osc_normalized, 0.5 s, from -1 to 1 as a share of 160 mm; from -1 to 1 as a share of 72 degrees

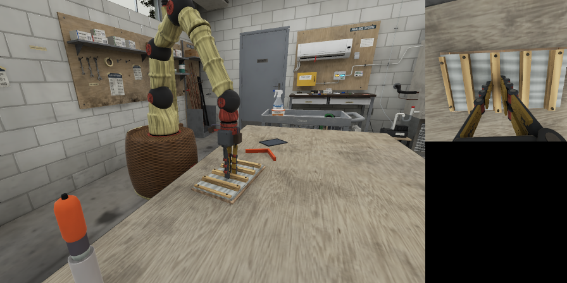R 470 -162 797, 0 0 -100, 15 99 0, 21. Base. Camera 712 -817 1141, -41 86 -29, 91 42 -3

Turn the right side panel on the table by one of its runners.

[0.005, -0.002, 0.000, 0.004, -0.003, 0.028, 0.99, 0.000, 0.000, 0.000]
